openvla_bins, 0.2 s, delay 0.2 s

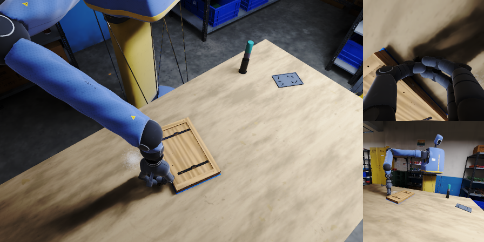R -99 245 996, -1 60 80, -97 -20 14, 0, tips 0 -6 157, 15 6 159, -15 4 159. Base. Camera 954, 1 -60 -80

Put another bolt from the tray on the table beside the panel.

128 129 130 128 128 128 0 128 128 128 128 128 128 128 128 128 128 128 128
